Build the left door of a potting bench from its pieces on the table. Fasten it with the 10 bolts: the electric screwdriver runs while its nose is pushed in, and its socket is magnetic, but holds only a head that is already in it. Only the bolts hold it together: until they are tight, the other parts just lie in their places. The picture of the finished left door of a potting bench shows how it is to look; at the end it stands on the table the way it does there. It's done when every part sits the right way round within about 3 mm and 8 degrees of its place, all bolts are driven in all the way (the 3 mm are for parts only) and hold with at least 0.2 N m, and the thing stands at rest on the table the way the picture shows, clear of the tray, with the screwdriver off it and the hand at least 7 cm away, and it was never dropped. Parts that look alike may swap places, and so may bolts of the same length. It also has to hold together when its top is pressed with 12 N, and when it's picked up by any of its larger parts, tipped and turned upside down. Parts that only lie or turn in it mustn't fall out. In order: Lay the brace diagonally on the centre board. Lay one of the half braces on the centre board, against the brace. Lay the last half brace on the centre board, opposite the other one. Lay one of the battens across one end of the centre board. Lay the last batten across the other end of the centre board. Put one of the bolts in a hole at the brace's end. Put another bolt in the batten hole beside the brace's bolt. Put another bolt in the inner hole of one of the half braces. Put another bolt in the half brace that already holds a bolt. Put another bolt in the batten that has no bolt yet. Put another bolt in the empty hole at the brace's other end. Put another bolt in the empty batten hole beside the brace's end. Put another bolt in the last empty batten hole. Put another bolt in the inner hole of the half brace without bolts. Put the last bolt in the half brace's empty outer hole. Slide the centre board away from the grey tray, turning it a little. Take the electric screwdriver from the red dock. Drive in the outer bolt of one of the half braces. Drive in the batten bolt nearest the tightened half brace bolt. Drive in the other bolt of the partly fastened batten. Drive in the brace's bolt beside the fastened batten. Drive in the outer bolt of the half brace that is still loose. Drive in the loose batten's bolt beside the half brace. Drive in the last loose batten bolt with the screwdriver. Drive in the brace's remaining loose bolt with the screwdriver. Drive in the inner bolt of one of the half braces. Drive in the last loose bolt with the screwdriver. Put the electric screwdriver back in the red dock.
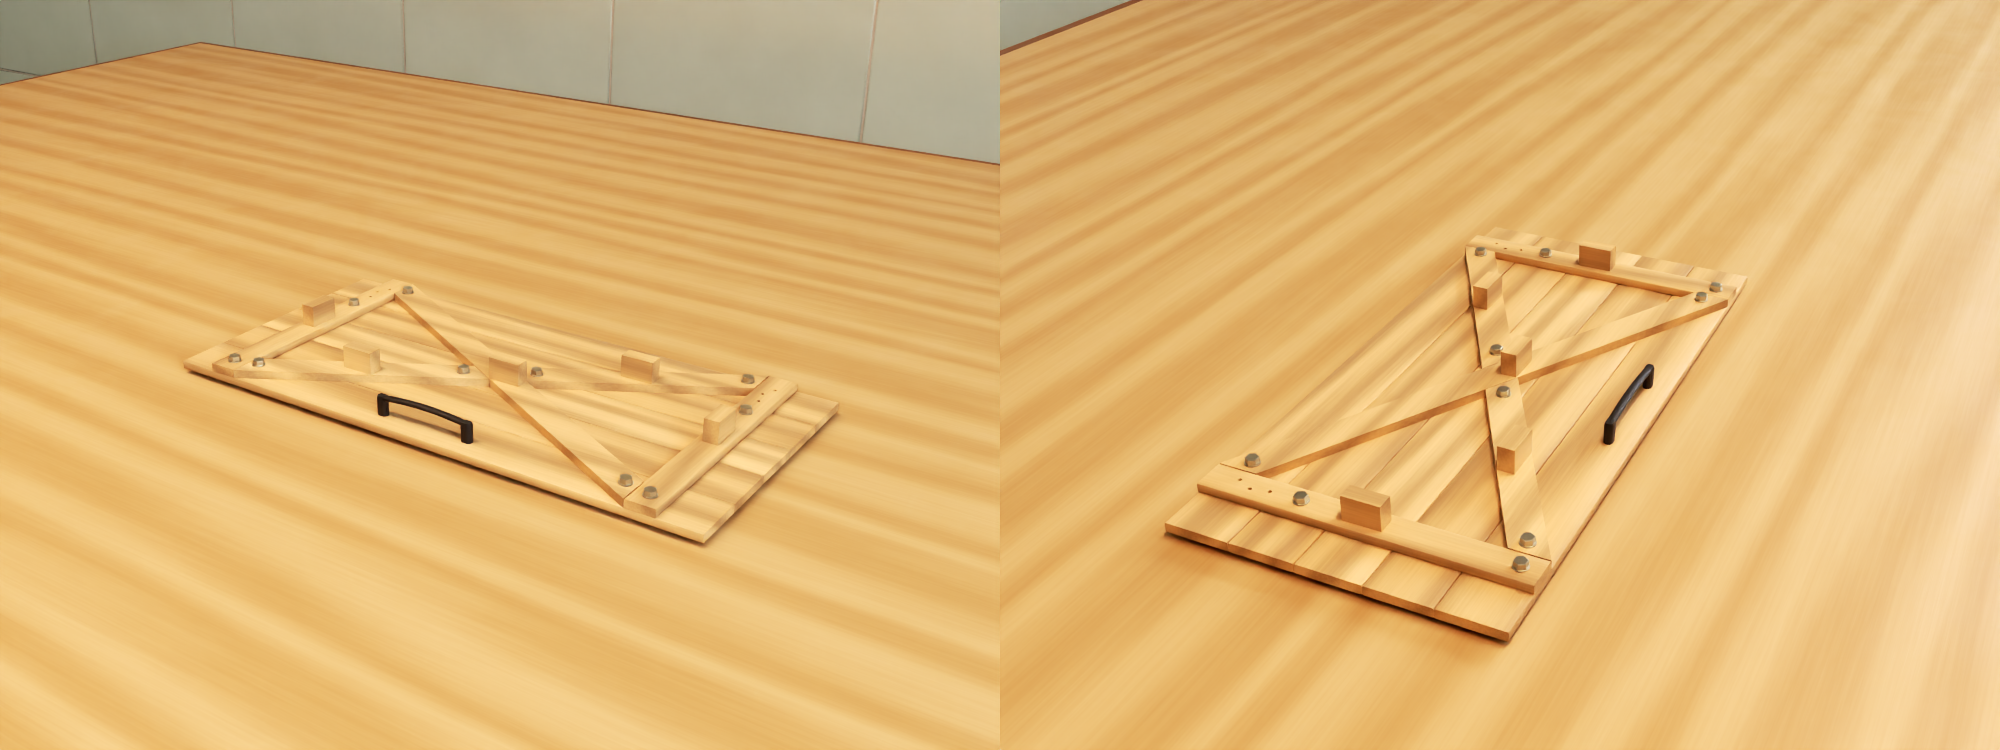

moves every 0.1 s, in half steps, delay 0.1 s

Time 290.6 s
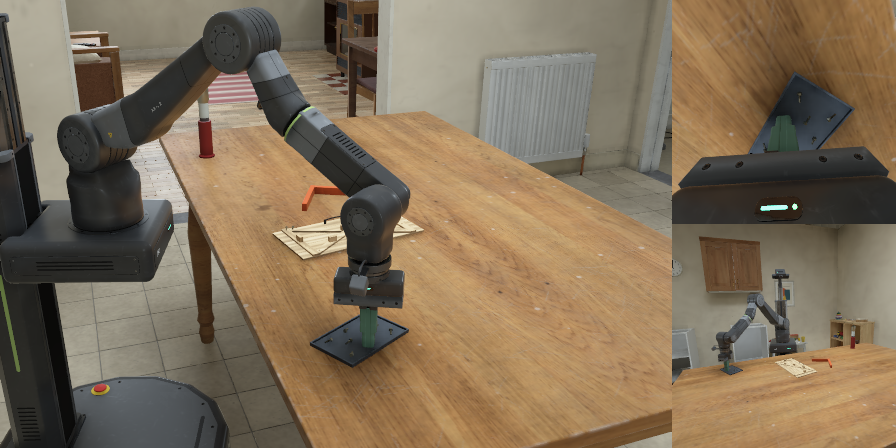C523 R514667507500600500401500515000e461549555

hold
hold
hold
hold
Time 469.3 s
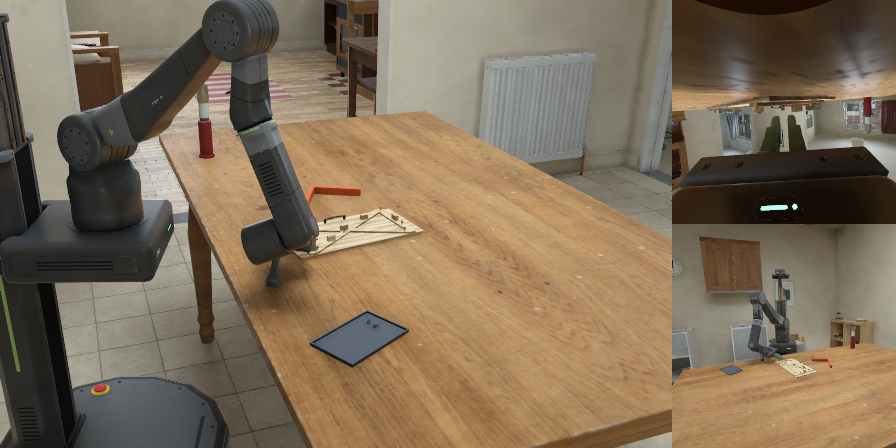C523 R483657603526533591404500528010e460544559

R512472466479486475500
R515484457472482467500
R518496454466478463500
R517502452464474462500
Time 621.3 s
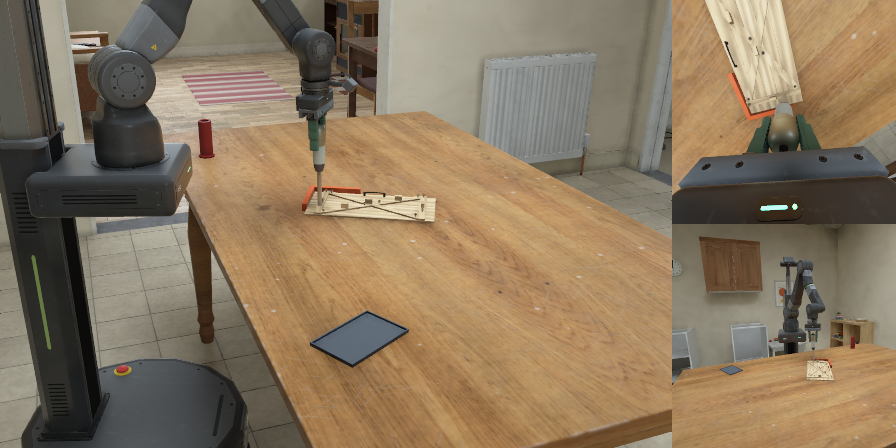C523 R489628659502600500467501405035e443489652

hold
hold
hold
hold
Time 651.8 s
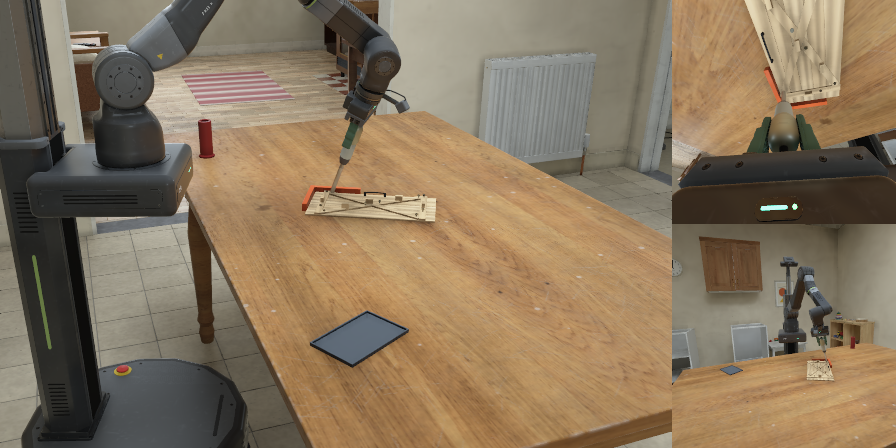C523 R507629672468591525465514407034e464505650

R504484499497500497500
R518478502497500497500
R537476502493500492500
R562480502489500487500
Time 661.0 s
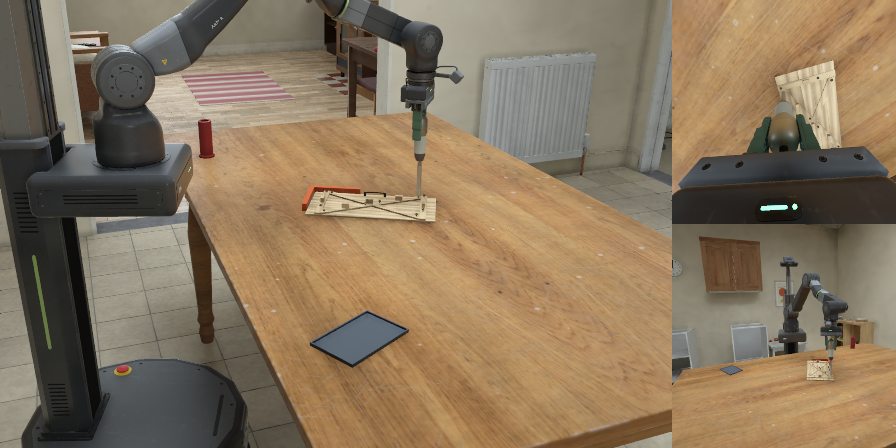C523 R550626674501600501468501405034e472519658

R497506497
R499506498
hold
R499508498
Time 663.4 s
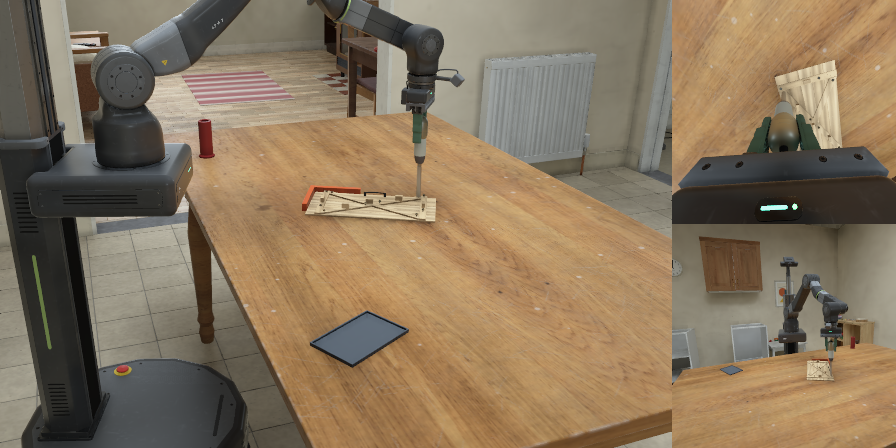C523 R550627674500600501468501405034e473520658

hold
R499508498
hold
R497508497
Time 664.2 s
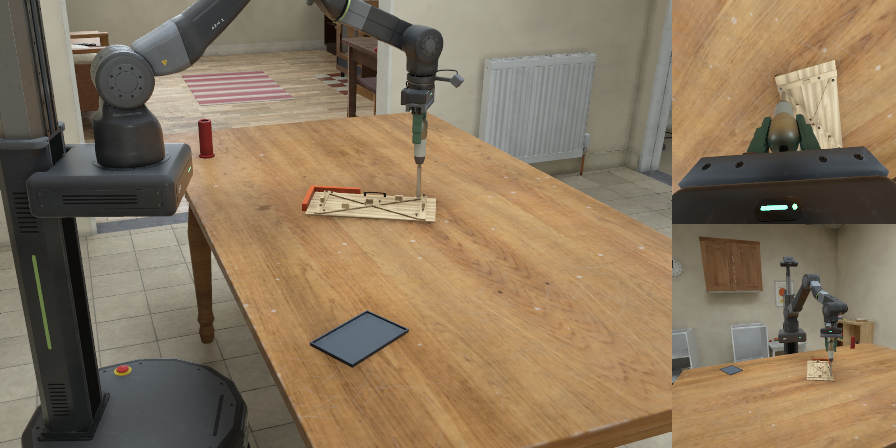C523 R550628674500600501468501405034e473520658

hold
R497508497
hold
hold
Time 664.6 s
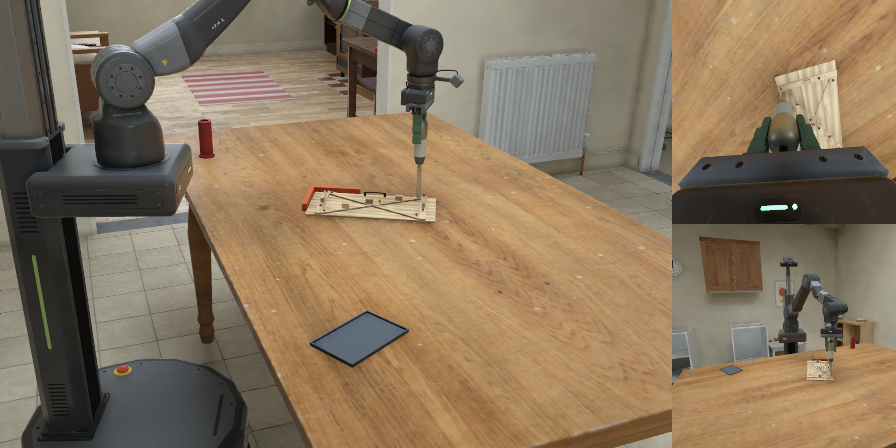C523 R550628674500600501468501405034e473520658

hold
hold
R497508497
hold
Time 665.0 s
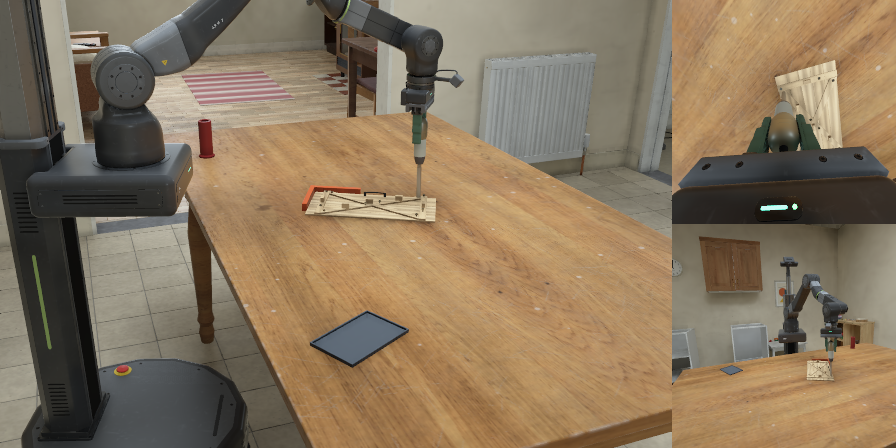C523 R550628674500600501468501405034e473520658

hold
hold
hold
R499506496
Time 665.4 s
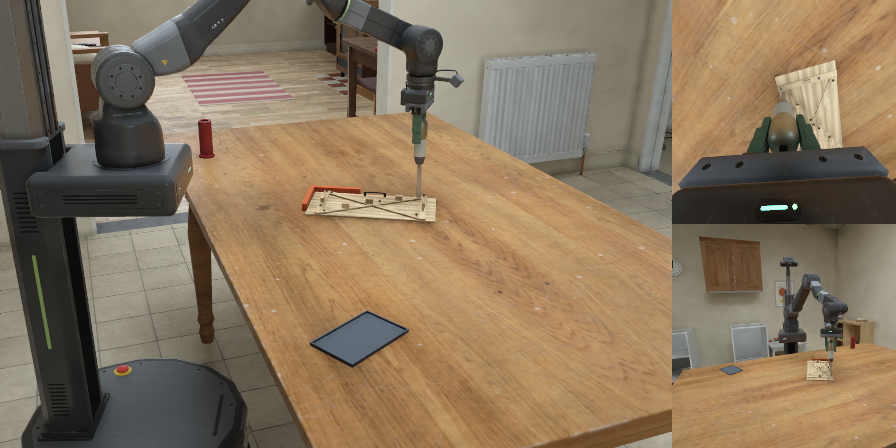C523 R550628674500600501468501405034e473520658

R497504497
R492502494500500494500
R484502491504500488500
R477504487508500480500
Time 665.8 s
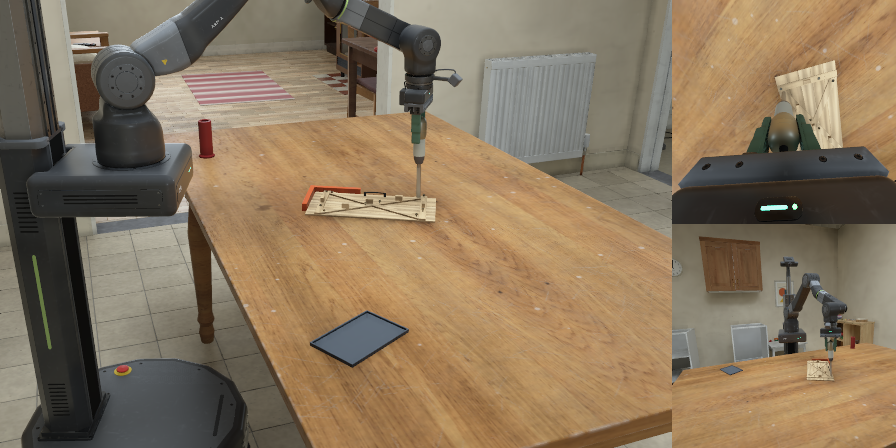C523 R549627673503600502468503405034e472519658

R470506485509502476500
R465508484508502474500
R466510486509500476500
R466510486507500478500
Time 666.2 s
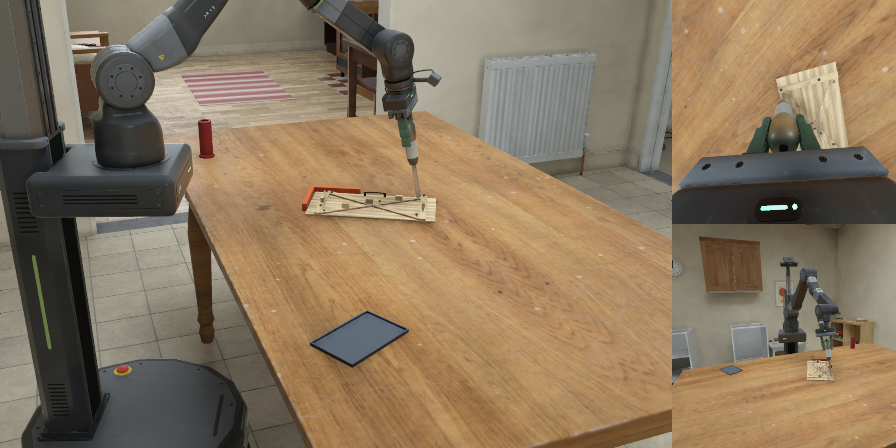C523 R544628671519598508469514406034e465509655

R468508488509500482500
R473506490507500485500
R478502493505500490500
hold
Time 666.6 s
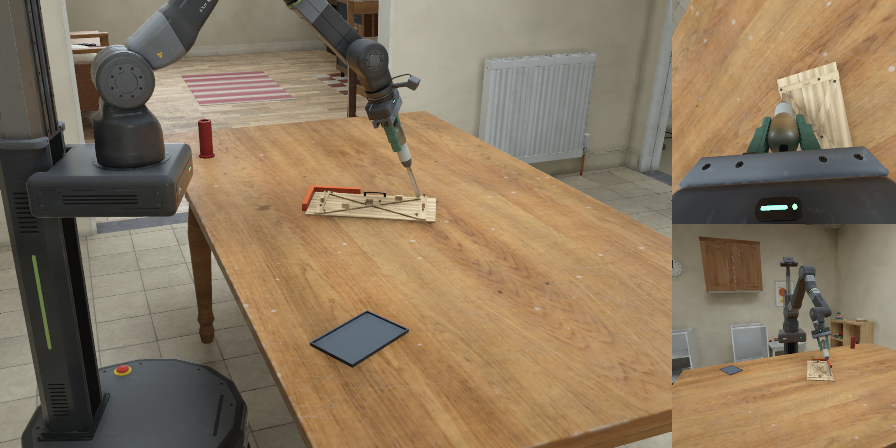C523 R538630668536592515472526408034e460503653

R493492498
R497488499
R499484498
R504480501499500503500
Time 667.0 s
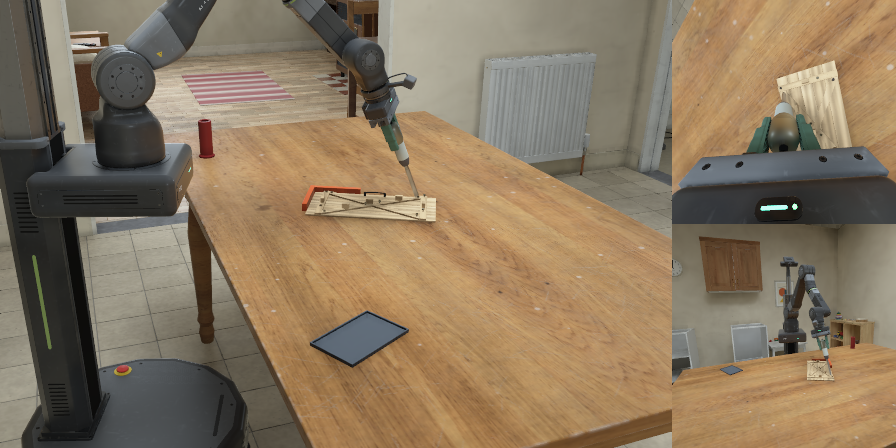C523 R537629668536592515472526408034e459502653

R514476504496500508500
R525476506494500515500
R534478507492500520500
R544482512490500527500
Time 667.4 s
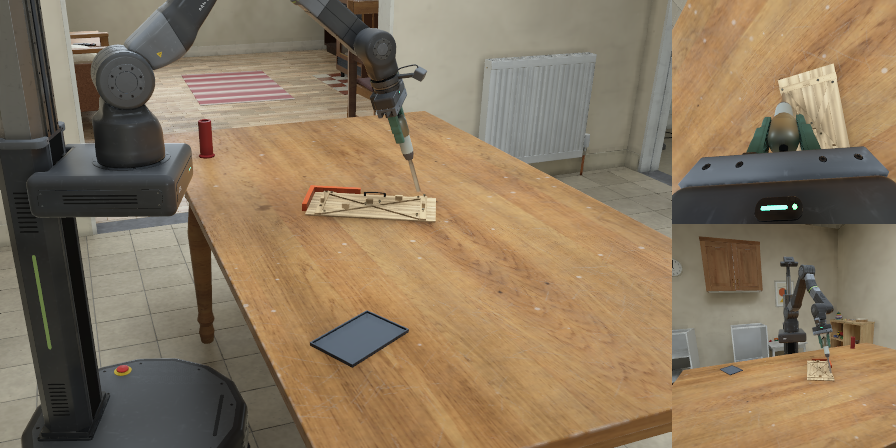C523 R541624669528595512470520407034e459502653

R549484515489500529500
R549488513490500527500
R541492509491500522500
R528496507493500517500
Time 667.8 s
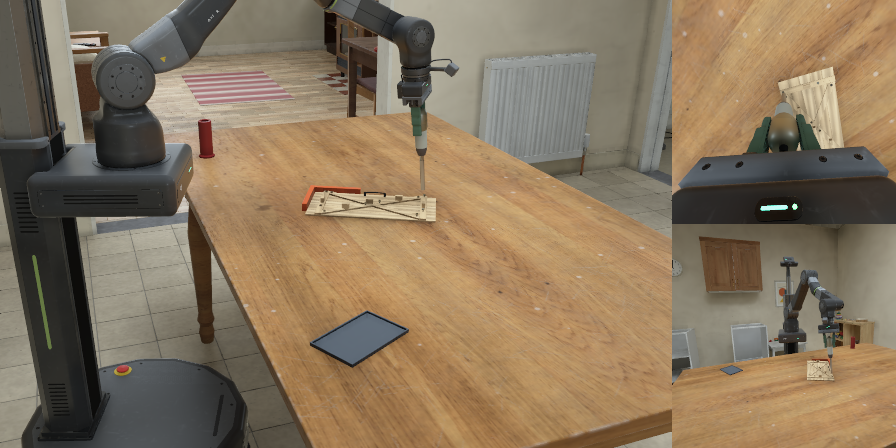C523 R550622672510599504468507406034e468512656

R517500507496500512500
R509502501
hold
R499498496500500500500
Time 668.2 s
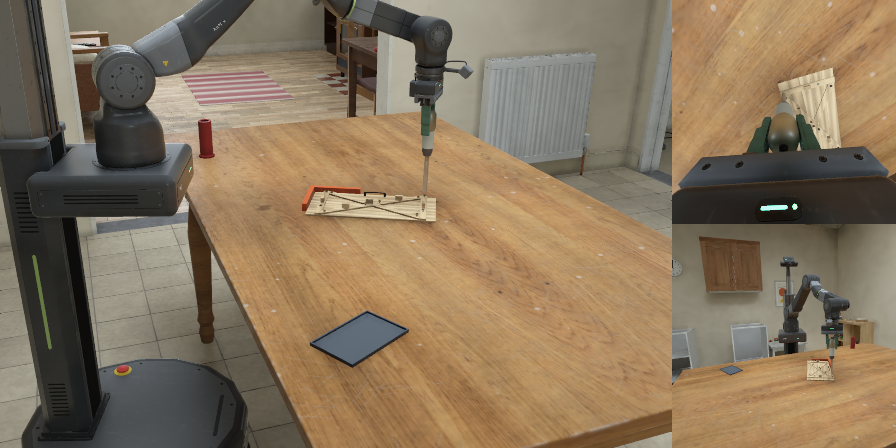C523 R555623673500600500467500406034e474521658

hold
hold
hold
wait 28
R502496499501500502500
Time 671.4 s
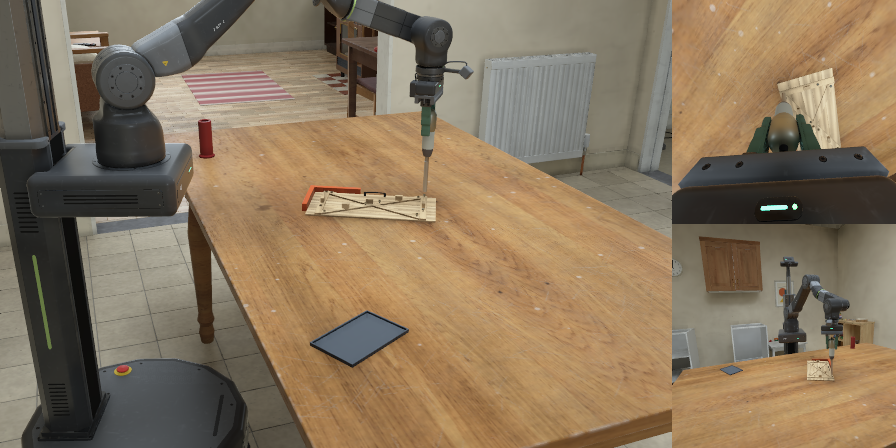C523 R555623673500600500467500406034e474521658

R506498500501500504500
R508498499500500506500
R506498498500500506500
R506498498502500506500
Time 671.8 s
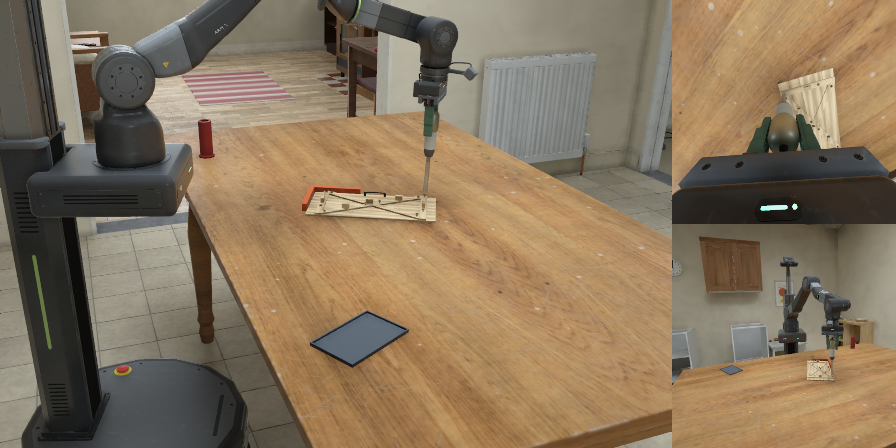C523 R557623674496600500467499406034e476524658

R505500496502498506500
R507500496502498506500
R507500496502500506500
R507502496502502506500
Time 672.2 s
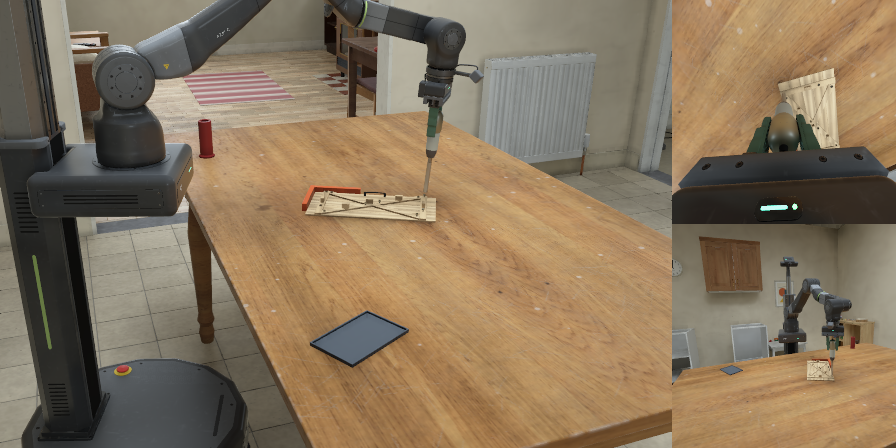C523 R558623673492600502468499405034e478528657

R503502497501500504500
R499502498501500502500
R497502499
R497502499
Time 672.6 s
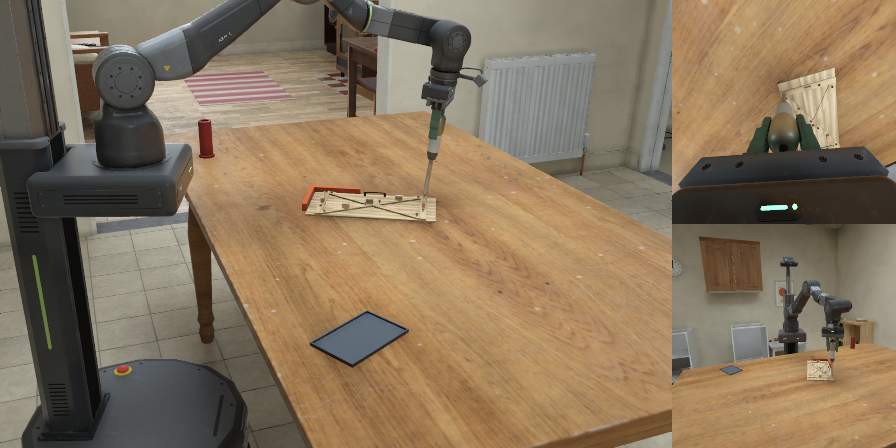C523 R559625673489599502468499405034e480532657

R497502499
R497502499
R497504499
R497506499
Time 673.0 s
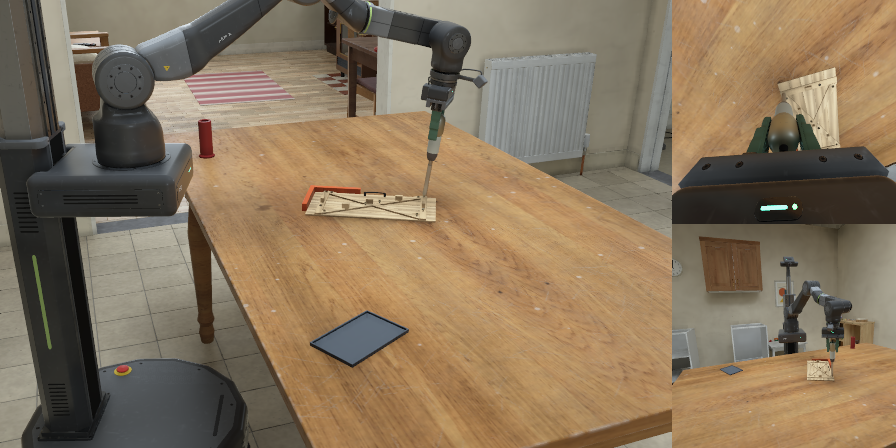C523 R559625673489599503468499405034e481533657

R497508499
R497508499
R494508500499500496500
R489506499498500494500
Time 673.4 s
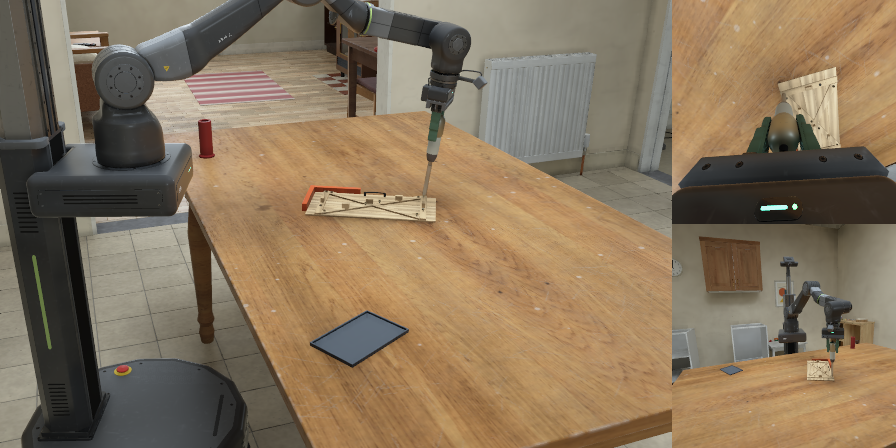C523 R559626673489599503467499405034e481533657

R487504500497500492500
R487506500497500492500
R487506500497500492500
R487506500497500492500
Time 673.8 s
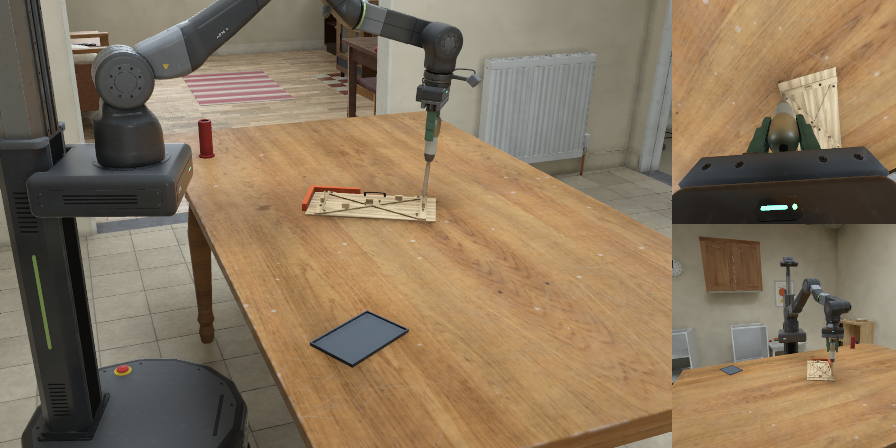C523 R557626674494600502468500405034e478529658

R487506500497500492500
R487504500497500492500
R487504500498500494500
R487504500498500494500
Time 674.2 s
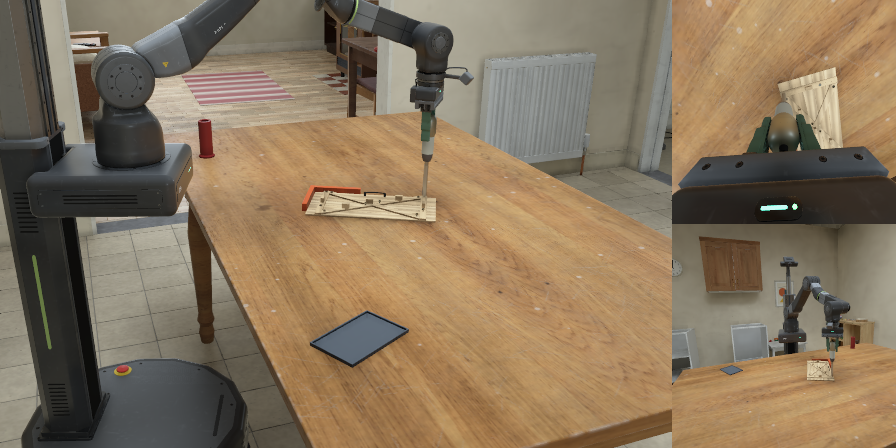C523 R555626674500600500467500405034e476524658

R487504500498500494500
hold
hold
R499504498
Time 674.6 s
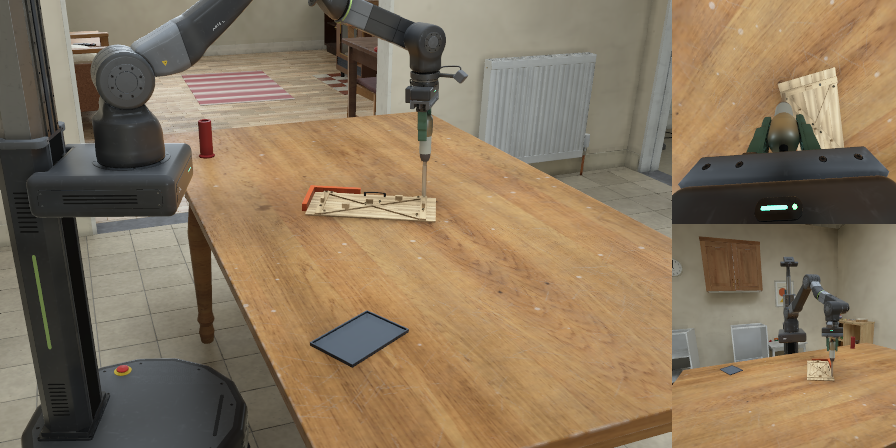C523 R553626674503600499467500405034e473521659

R499506498
hold
R497506497
R497506497
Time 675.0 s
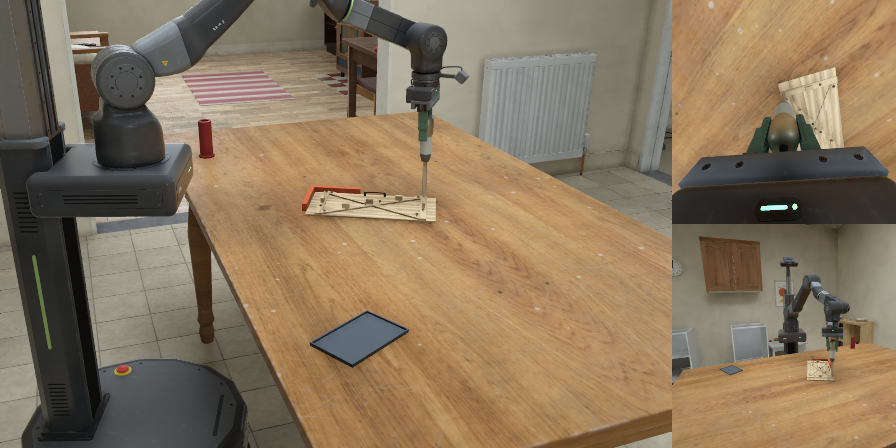C523 R554626674502600499467500405034e474522659

hold
hold
R497506497
hold
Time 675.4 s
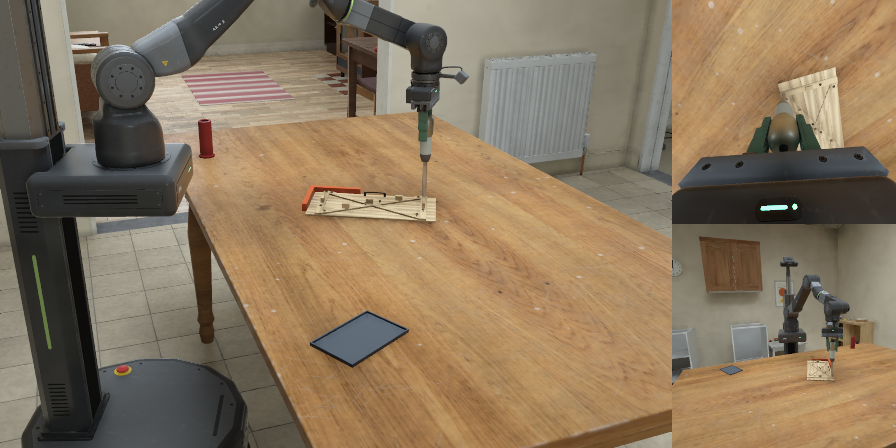C523 R554626674502600500467500405034e474522659

hold
R497506499
hold
hold
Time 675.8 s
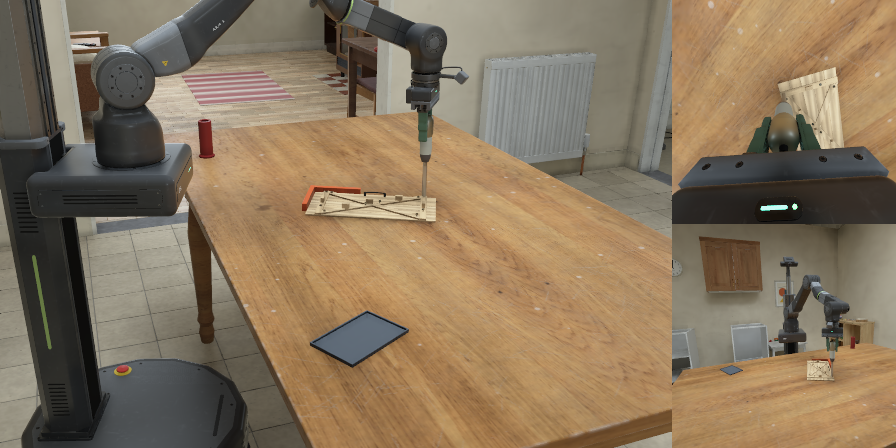C523 R554627674502600499467500405034e474522659

hold
hold
R497508499
hold
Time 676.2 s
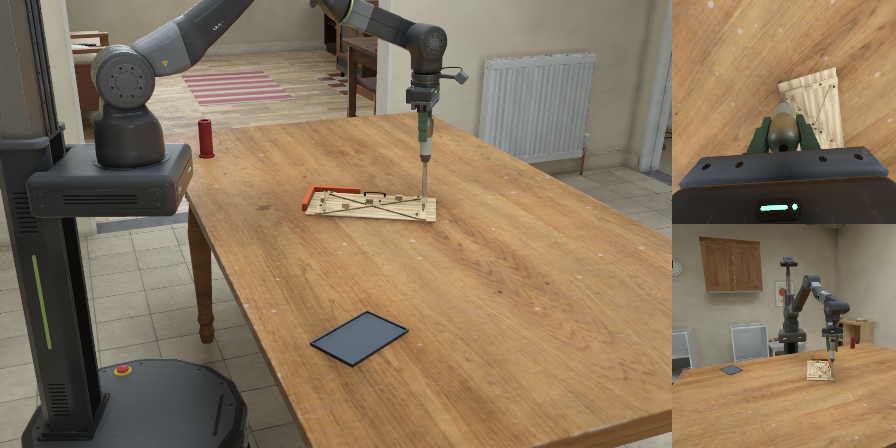C523 R554627674502600499467500405034e474522659

R497508497
hold
hold
hold
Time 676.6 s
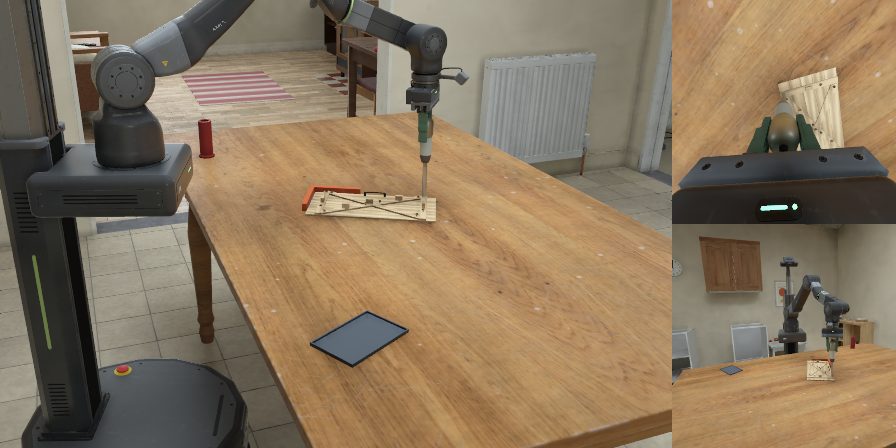C523 R554627674502600500467500405034e474522659

hold
hold
hold
R497508497
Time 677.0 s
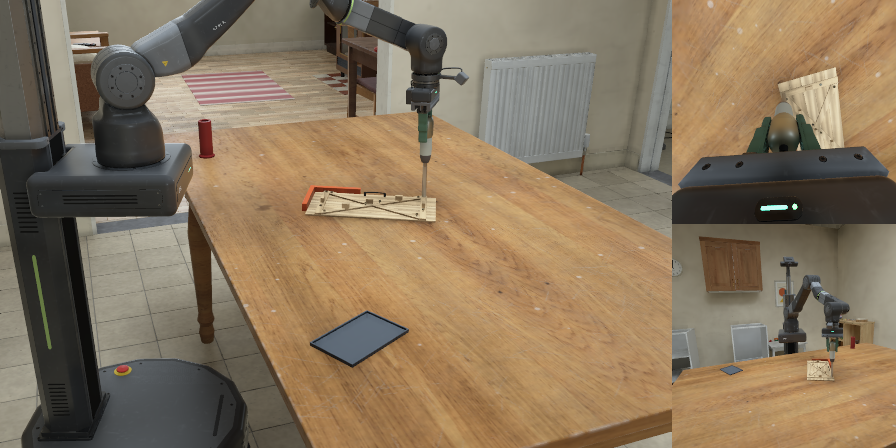C523 R554627674502600500467500405034e474522659

hold
hold
R497508499
hold
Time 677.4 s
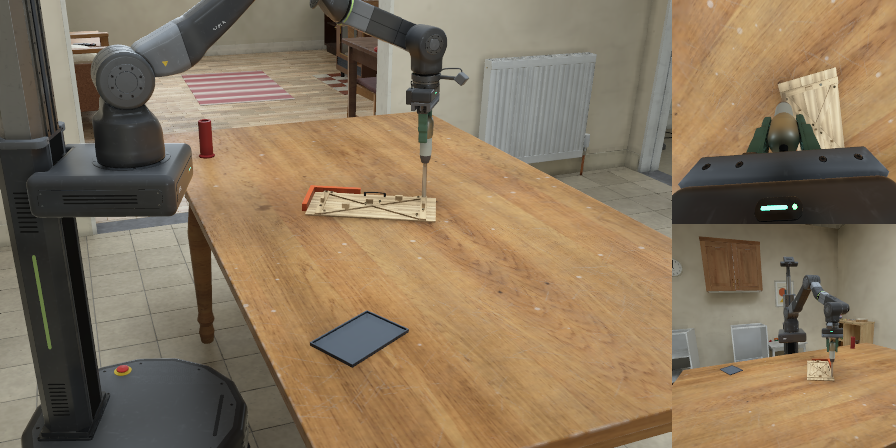C523 R554627674502600500467500405034e474522659

R497508499
hold
R497508499
hold
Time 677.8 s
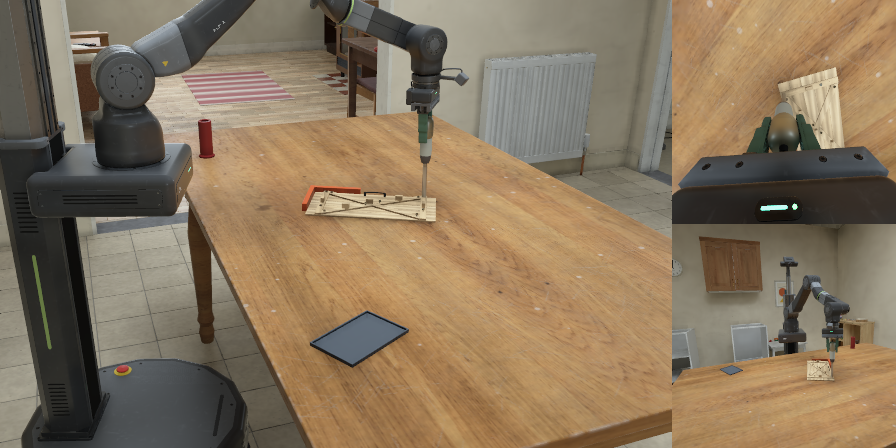C523 R554628674502600499467500405034e474522659

hold
hold
hold
hold
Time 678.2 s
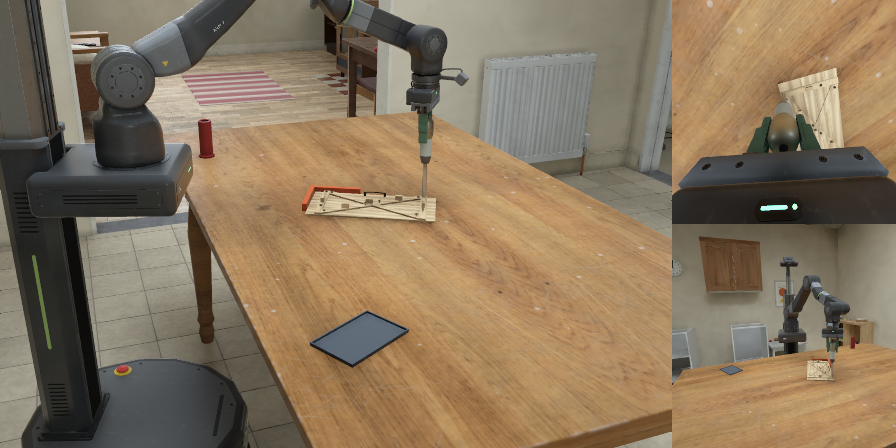C523 R554628675502600499467500405034e474523659

hold
hold
hold
hold
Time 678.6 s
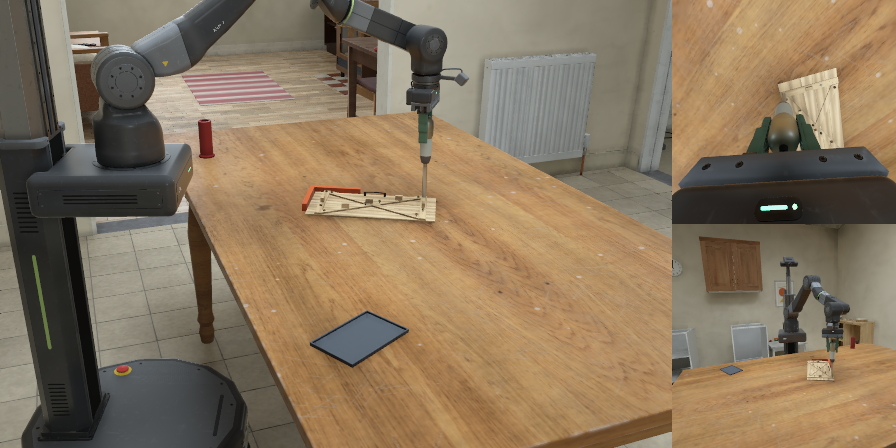C523 R554628675502600499467500405034e474523659

hold
hold
hold
R497506499
